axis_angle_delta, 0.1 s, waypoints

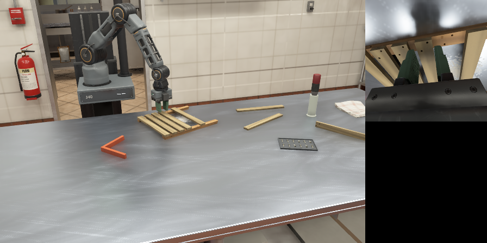R 340 317 46, -2 -1 -100, -33 94 0, 29. Base. Camera 1878 52 638, -89 22 -40, 25 97 -2

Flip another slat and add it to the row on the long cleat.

position: -0.3 -0.4 2.1; rotation: -0.66 0.75 0.03 0.1
base: 0.0 0.0 0.0
